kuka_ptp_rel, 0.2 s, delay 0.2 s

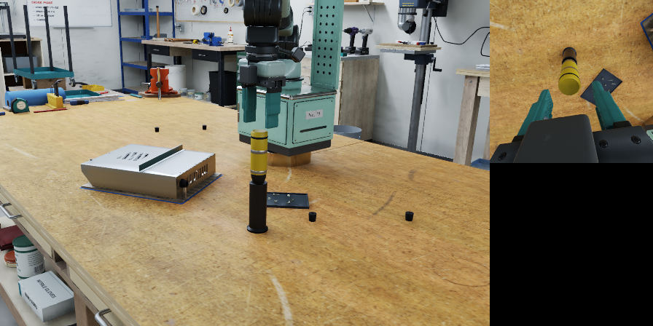R joints -41 47 5 72 -4 61 46, 432 376 1011, 0 -1 -100, 0 -100 1, 60. Camera 1094 1133 1217, -61 -74 -29, -78 63 1

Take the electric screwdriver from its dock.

PTP_REL {A1 0.01, A2 1.59, A3 -0.11, A4 0.23, A5 -0.07, A6 -1.82, A7 -0.03}
